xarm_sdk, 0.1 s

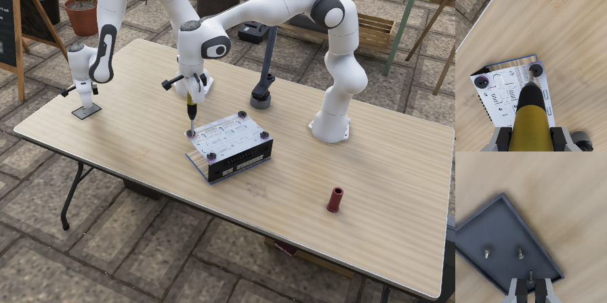R 421 -702 34, 0 0 -100, -74 -67 0, 7. L 484 -116 307, 0 0 -100, -71 -71 0, 37. Camera 1611 505 1215, -68 -28 -68, -42 91 5
right.set_servo_cartesian([420.6, -702.2, 34.1, -179.9, 0.2, -47.9])
right.set_gripper_position(73)
left.set_servo_cartesian([484.5, -116.1, 306.6, 179.9, 0.3, -45.0])
left.set_gripper_position(389)

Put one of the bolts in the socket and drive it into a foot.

right.set_servo_cartesian([420.6, -702.2, 34.1, -179.9, 0.1, -47.9])
right.set_gripper_position(89)
left.set_servo_cartesian([482.8, -117.2, 307.8, 180.0, 0.3, -45.0])
left.set_gripper_position(0)
